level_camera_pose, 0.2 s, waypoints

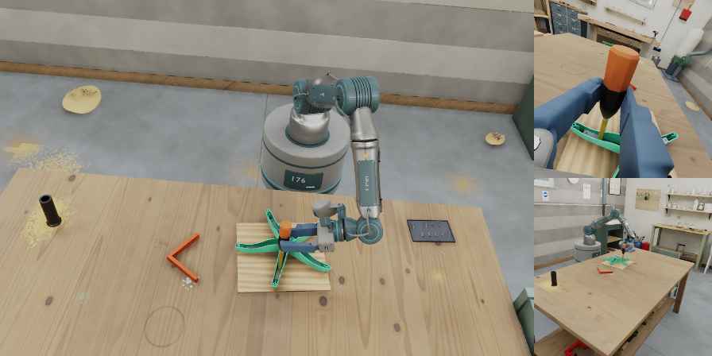R 110 1113 898, -97 24 6, 6 -1 100, 31. Base. Camera 1283, 4 70 71, 100 -6 0
R527778475403524506506499600031 B500500500

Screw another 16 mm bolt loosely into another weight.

R526778471404527509506489599022 B500501500
